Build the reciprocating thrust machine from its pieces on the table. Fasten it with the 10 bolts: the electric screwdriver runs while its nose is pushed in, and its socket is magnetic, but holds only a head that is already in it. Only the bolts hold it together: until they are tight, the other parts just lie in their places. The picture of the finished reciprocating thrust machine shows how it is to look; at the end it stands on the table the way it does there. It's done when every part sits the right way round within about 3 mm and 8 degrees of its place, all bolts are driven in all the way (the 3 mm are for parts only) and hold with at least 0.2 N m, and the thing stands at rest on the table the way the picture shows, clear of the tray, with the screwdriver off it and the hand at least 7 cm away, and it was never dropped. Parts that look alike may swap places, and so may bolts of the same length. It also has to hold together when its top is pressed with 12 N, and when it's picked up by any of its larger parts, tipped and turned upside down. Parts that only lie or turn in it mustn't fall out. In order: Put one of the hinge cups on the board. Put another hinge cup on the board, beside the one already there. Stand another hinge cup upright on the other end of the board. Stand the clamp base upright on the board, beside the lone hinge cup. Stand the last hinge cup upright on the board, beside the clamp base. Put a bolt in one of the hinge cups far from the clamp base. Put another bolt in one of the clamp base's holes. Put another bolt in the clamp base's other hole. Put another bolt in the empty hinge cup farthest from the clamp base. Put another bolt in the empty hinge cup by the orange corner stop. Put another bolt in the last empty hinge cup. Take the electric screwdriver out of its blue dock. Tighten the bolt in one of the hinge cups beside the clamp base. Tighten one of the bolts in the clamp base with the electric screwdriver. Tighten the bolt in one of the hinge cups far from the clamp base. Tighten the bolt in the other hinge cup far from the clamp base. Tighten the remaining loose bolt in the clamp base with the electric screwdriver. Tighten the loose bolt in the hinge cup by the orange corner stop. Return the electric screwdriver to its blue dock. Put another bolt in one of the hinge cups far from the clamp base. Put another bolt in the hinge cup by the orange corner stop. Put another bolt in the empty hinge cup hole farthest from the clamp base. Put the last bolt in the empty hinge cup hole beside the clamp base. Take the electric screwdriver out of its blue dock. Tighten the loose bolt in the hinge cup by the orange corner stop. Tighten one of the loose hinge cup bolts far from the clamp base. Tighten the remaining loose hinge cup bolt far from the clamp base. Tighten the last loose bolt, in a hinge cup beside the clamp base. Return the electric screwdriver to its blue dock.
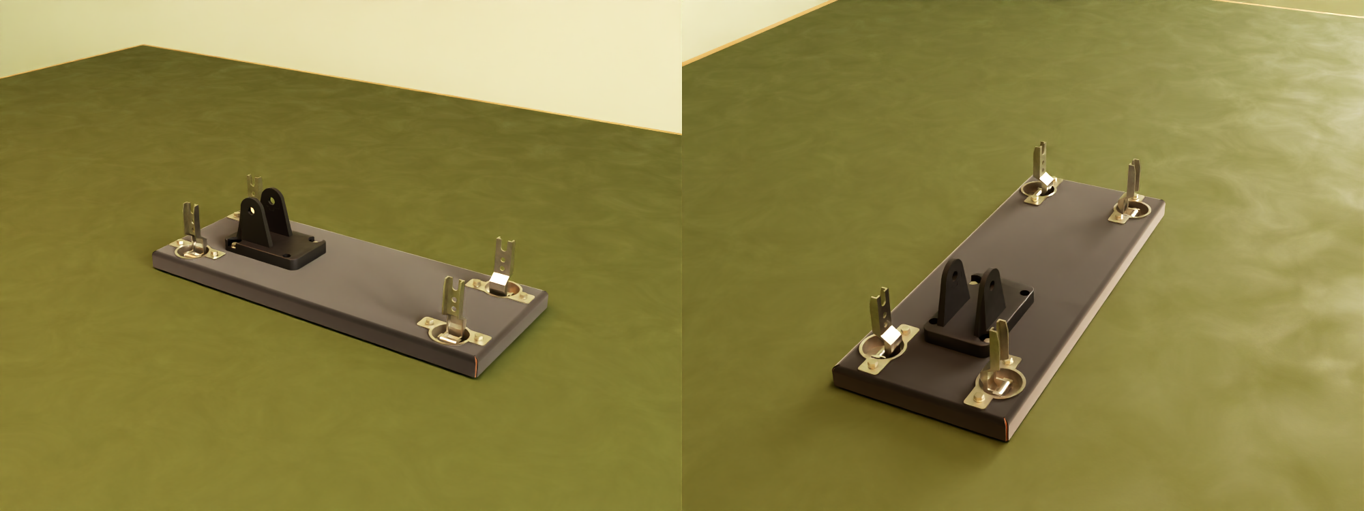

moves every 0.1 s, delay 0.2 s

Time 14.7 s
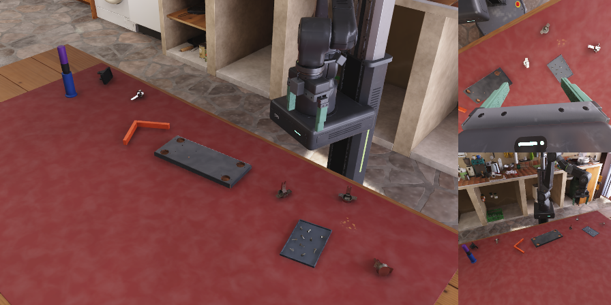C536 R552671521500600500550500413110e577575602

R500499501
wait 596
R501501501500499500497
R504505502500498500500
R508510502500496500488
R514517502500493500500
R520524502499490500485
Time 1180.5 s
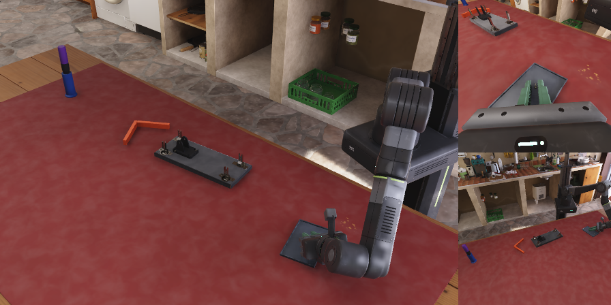C536 R556741485481553583597500523013e602640485

R500501502
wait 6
R501501500
hold
hold
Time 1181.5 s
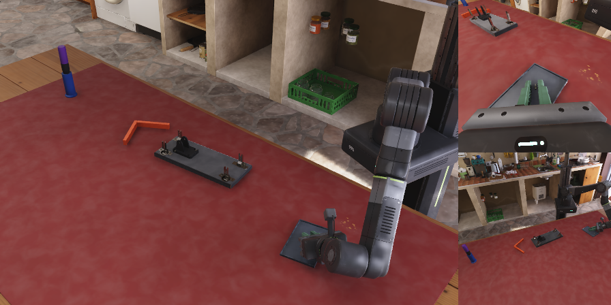C536 R556741485481553583597500523013e602640485

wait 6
R500501501499500500487
hold
hold
hold
hold
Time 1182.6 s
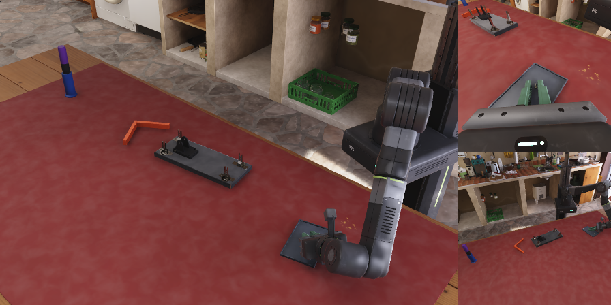C536 R556741485481553583597500523006e602640485

R501499501
R501497500
R502493497
R503488493
R503488492
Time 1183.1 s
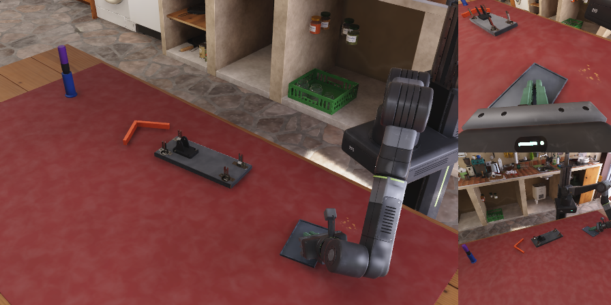C536 R556741485481553582597500523006e602639485

R502490494
R501494497
hold
hold
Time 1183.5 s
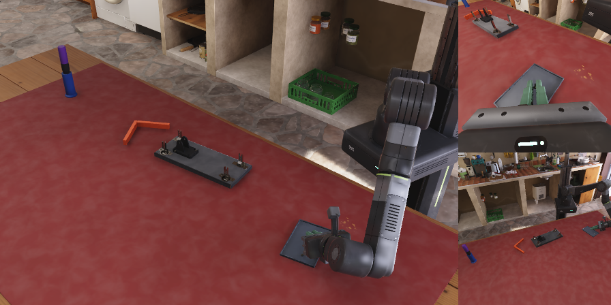C536 R557736481481553582597500523006e603638485

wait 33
R500498501
R500495501
R500491501
R499486503499500499500
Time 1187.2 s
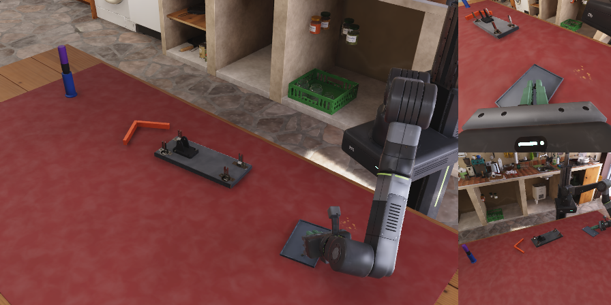C536 R557736481481553582597500523006e603637485

R498482507498500499500
R494480514496499498500
R490481521494498496500
R486486530492498495500
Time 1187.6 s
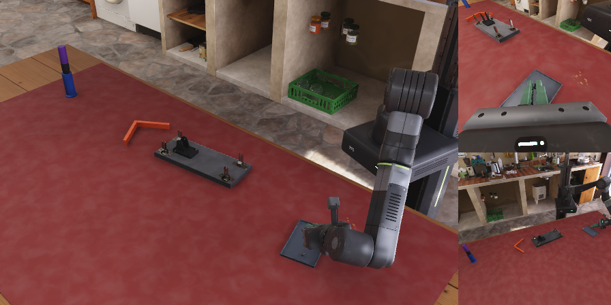C536 R557729483481555581597500523006e603632487

R482492537489498494500
R480495541488497493500
R480495543487496493500
R479496544487496493500
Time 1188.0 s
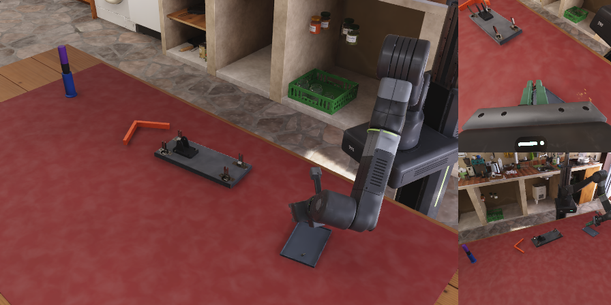C536 R549724497484568572596495527006e599618499

R479497544487496493500
R479497543486495493500
R479495543486495494500
R479495543487495494500
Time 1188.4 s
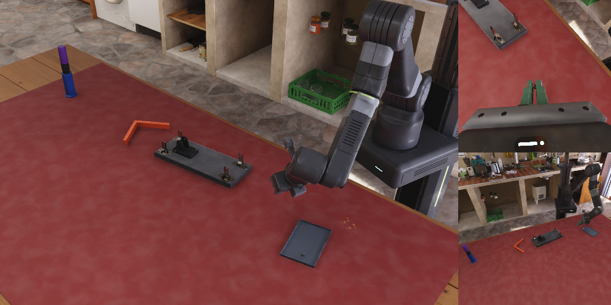C536 R540723516488582556593490534006e592604515

R480496543487495494500
R480496544487495495500
R479495544487495495500
R479495543486495495500
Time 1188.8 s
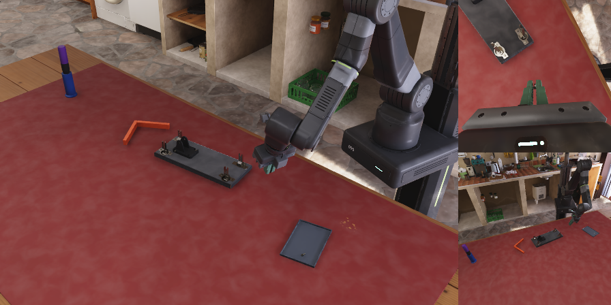C536 R531722535493593536590490543006e587595534

R479496543486495496500
R480496542487494496500
R480497539487494496500
R483501534489495497500
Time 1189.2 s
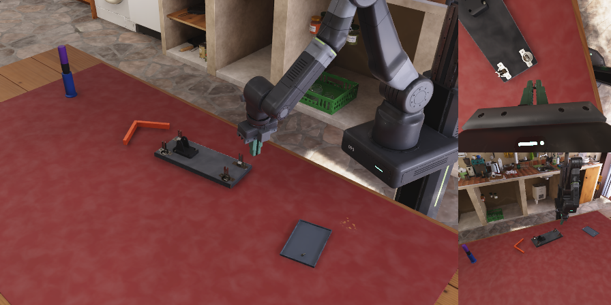C536 R522720554497599515585494552006e582591551

R487505529491496498500
R492512520494498498500
R495517512497499499500
R498518505499499500500
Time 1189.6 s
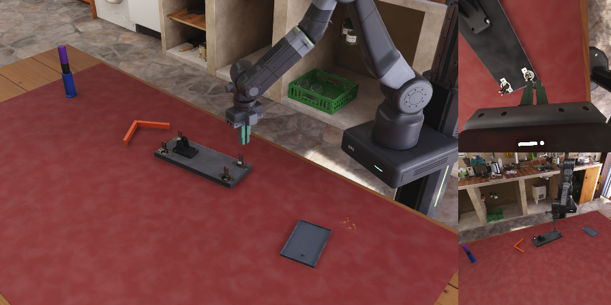C536 R514722569502600498581500558006e573594565

R501517501
R502513500
R501508500
hold
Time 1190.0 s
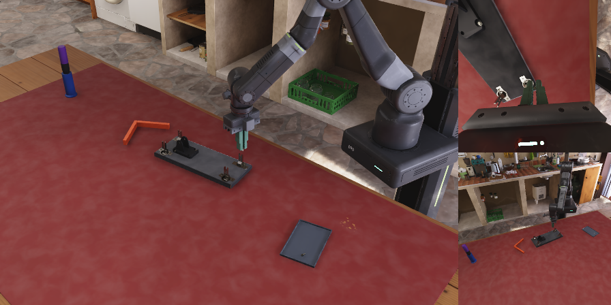C536 R513730570502600497581500559006e569597566

hold
hold
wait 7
R501500500499500500500
hold
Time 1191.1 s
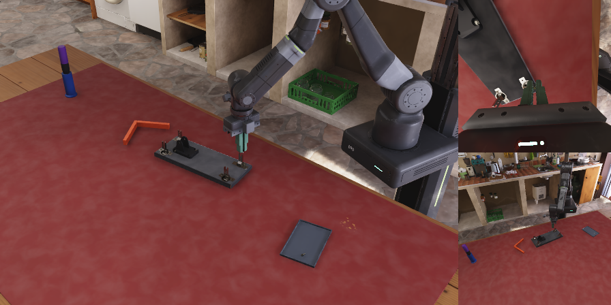C536 R513731570502600497581500559006e568598566

hold
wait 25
R500499499
R498501497
R495503495
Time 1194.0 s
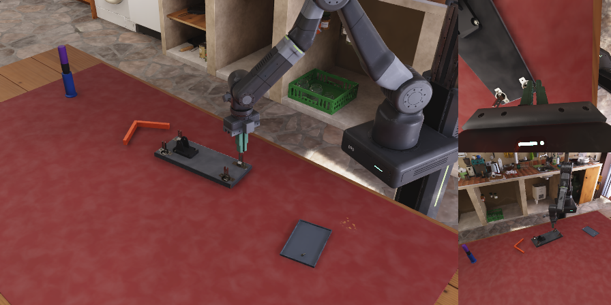C536 R513731570502600497581500559006e567598566

R490505492
R487506490
R490508491
R494508494
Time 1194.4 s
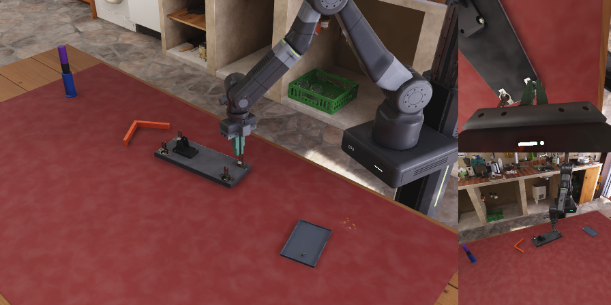C536 R509734567502600497581500559006e564602564

R498506498
R500504500
R501502500
R501501500
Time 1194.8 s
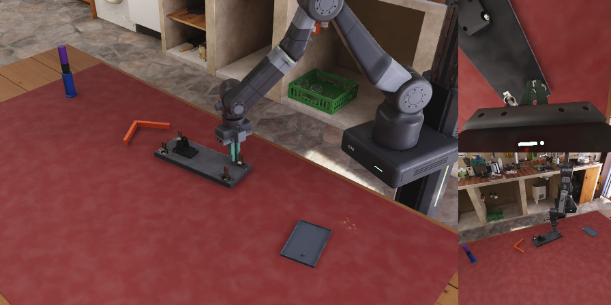C536 R507736566502600497581500559006e562604563

R501501500
R501501500
R502501500
R502500499
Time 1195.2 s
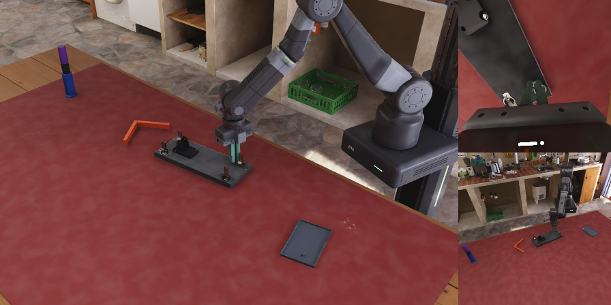C536 R507737566502600497581500559006e561605563

R502500499
R502500499
hold
R503500499499500499500
R503500499496500496500
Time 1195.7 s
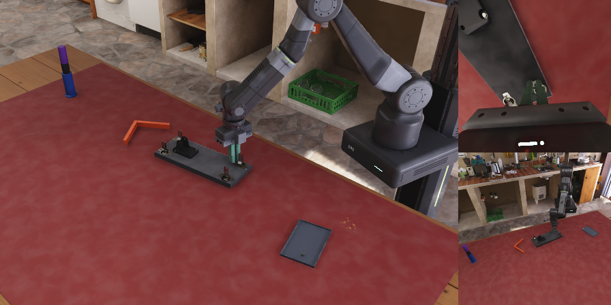C536 R507738565502600497581501559006e561605562

R502501500492500493500
R501502501490500492500
R500501501489500492500
R500500500490500493500
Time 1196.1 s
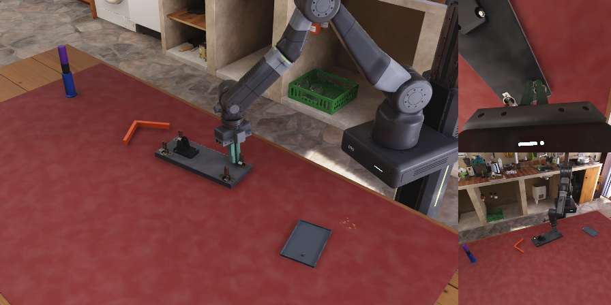C536 R507738565507599491581500559006e560606565

R500500500491500494500
R500500501493500496500
R500500500496500497500
R500500500
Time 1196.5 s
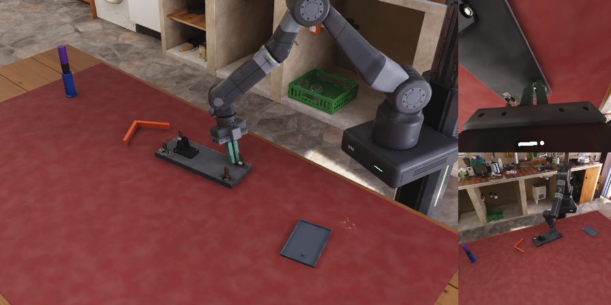C536 R507739566519595474581500559006e554611571

hold
hold
hold
hold
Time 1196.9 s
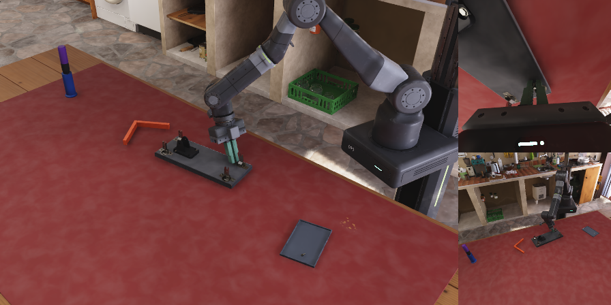C536 R507739566521594472581500559006e554612571

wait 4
R500499500
R500499500500501500515
R500499500500501501506
R500499500500500501500
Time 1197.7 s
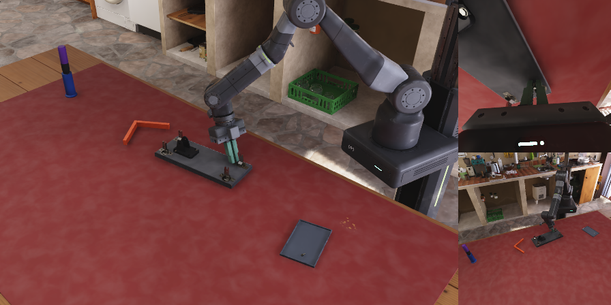C536 R507739566521594472581500559006e554612571

hold
hold
hold
R501498500
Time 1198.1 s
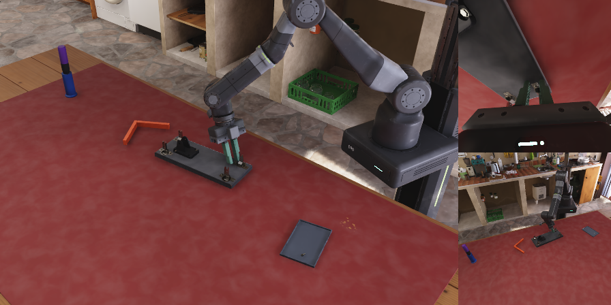C536 R507739566521594472581500559012e554612572

R501497500
R501496501
R501492501
R500486501
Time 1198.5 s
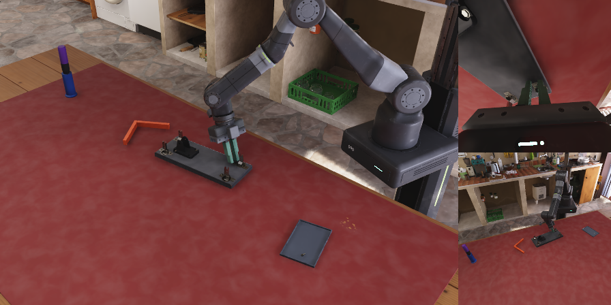C536 R507738566520594472581500559012e554611572

R499480502
R498478503
R499482502
R500489501
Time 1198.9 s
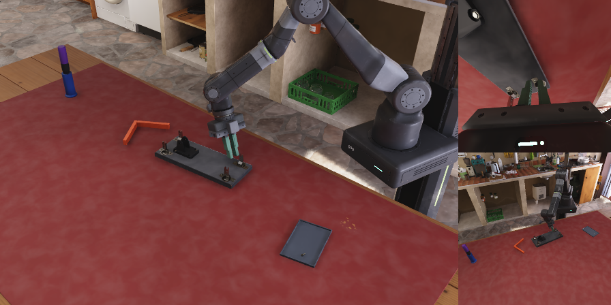C536 R506733566520594472581500559012e556609572

R501495500
hold
hold
R501499500
